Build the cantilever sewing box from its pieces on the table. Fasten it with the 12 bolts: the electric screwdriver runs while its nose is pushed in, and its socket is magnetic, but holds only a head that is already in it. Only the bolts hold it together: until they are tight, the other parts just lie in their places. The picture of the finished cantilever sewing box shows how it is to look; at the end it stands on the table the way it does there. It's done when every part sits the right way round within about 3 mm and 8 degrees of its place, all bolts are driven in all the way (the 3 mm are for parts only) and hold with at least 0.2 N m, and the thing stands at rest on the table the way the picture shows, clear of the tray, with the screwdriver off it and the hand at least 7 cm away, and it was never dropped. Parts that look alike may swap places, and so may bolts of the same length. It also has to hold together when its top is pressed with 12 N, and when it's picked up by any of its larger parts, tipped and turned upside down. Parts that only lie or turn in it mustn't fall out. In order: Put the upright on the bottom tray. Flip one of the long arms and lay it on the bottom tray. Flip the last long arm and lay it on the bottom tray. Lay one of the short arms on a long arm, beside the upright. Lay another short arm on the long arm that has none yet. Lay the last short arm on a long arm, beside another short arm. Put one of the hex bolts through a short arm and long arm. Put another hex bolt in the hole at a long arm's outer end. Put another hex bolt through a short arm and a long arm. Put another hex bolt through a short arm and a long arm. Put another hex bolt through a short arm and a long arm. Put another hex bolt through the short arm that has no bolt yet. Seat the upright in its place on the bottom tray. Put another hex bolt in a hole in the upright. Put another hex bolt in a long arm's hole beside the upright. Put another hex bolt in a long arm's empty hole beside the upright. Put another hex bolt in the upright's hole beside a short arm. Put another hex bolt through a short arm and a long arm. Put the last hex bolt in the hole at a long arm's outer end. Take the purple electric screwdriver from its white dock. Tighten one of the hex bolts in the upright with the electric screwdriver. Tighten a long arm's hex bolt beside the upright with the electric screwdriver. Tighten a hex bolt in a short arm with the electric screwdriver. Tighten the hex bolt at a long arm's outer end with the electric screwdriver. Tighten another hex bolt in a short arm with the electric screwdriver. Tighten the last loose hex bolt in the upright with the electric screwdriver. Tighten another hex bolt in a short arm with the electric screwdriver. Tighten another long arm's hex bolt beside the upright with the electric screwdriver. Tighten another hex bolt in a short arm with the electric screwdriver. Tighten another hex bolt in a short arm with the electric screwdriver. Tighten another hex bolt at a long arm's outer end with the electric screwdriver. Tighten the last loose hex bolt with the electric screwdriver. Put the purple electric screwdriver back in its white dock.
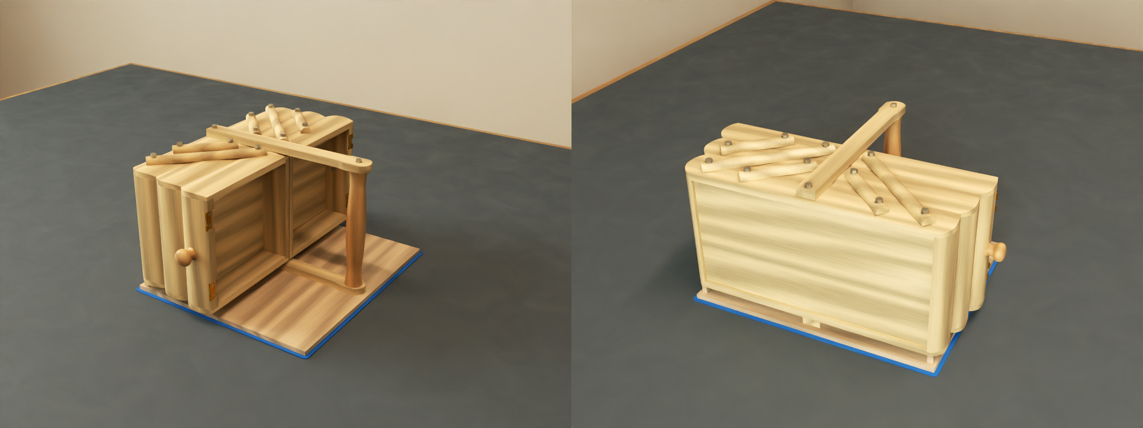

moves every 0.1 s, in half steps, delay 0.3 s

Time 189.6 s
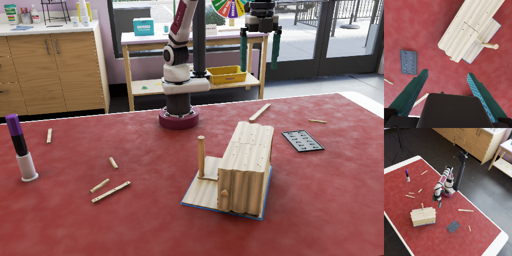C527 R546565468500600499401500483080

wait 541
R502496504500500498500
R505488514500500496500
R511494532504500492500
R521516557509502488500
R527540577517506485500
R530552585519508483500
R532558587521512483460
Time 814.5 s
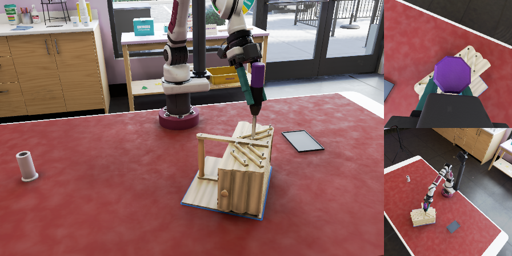C527 R539578439524587456412500452031

hold
hold
hold
R500508500
hold
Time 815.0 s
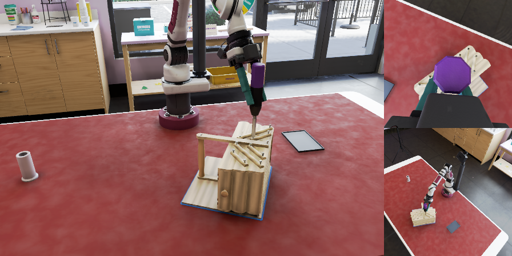C527 R539579439524587456412500452031

hold
hold
hold
R500508498
hold
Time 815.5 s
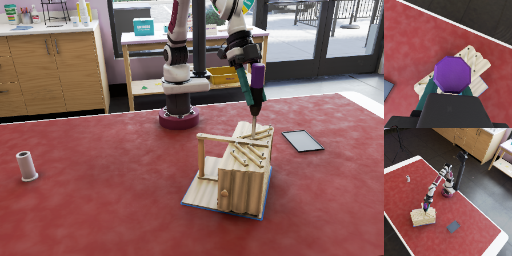C527 R539579439524587456412500452031

R500508500
R500508500
hold
hold
hold
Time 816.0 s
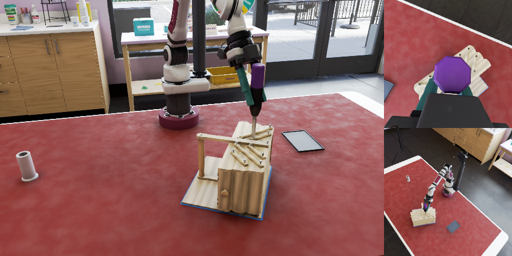C527 R539579439524587456412500452031

hold
R500508500
hold
hold
hold
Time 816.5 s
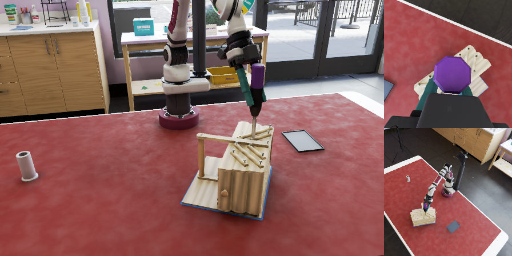C527 R539579439524587456412500452031

R500508498
hold
hold
R500508500
hold
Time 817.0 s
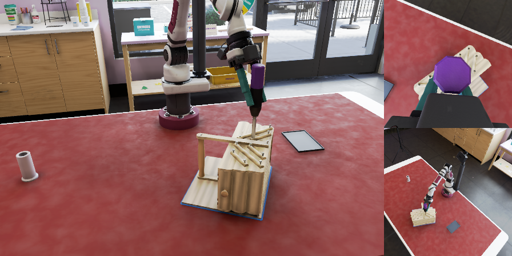C527 R539579439524587456412500452031

hold
hold
hold
hold
hold
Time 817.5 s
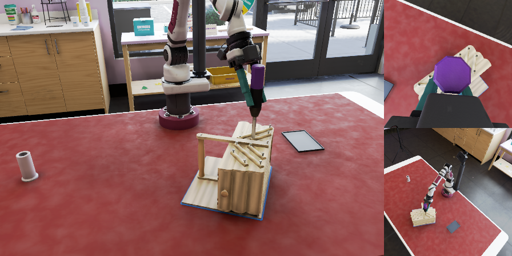C527 R539579439524587456412500452031

hold
hold
hold
R500508498500500500500
hold
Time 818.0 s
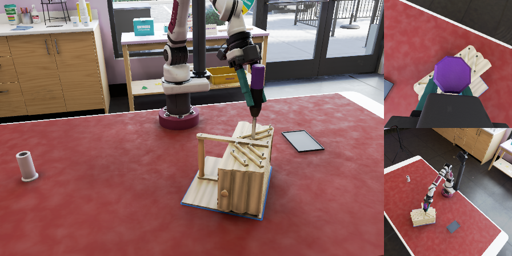C527 R539579440524587456413500451031

R500498500
R500486500
R504474504
R513462511
R527466529
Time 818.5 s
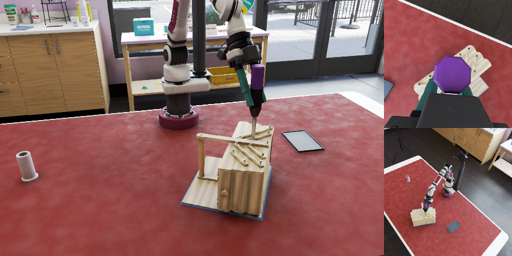C527 R539579439524587456412500452031

R542482544498500500500
R550494552
R548498552
R540498542
R531500533500498498500
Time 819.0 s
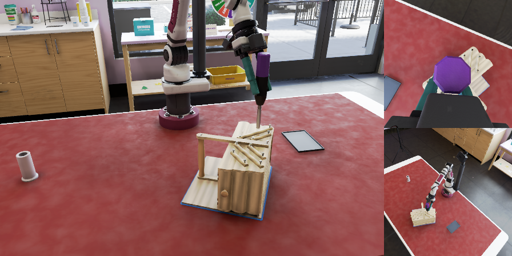C527 R545573445524586456412499452031

R521504521
R513510511
R506510506
R502506502
hold
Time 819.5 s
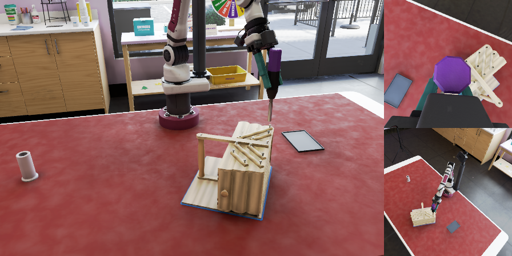C527 R554573455524586455412500452031

hold
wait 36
R500500500
R500502498500502502500
R500504496502502502500
R500504496
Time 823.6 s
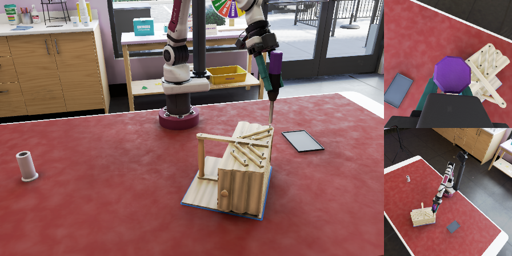C527 R555575456525586456413500451031

R500502498
R500502500
R500502500
R500502502
R498502502
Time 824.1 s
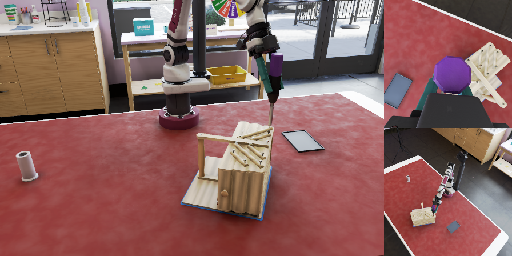C527 R555576455523587456412500452031

R498504502
hold
R498506502
R500508500
R500508500
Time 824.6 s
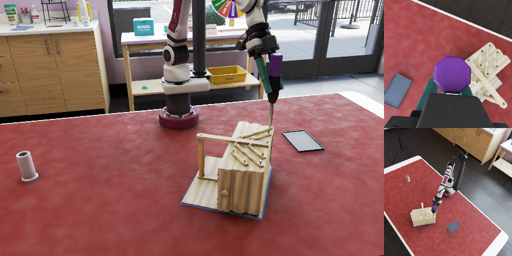C527 R555577455524586456412500452031

R500508500
R498508502
hold
R500506500
R500508500
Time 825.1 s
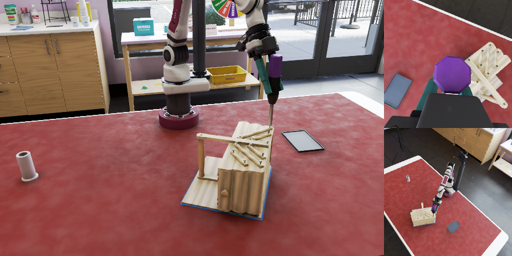C527 R555577455524587456412500452031

hold
hold
R500506500
R500508500
hold
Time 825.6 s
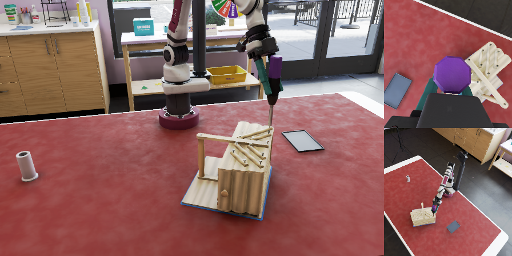C527 R555578455524587456412500452031

hold
R500508500
hold
R500508500
hold
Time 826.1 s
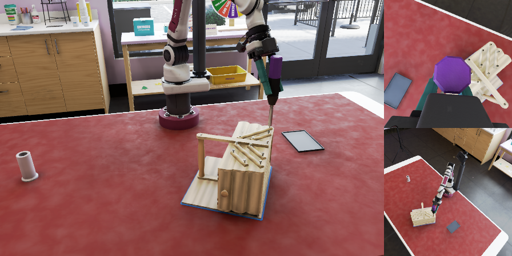C527 R555578455524587456412500452031

hold
R500508500
hold
hold
hold
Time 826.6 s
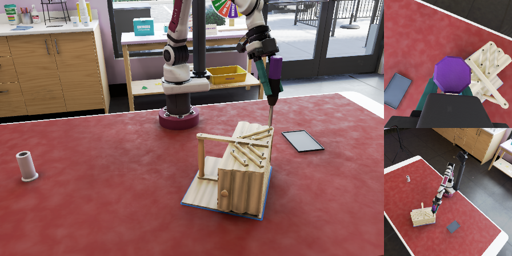C527 R555578455524587456412500452031

hold
R500508500
hold
hold
hold
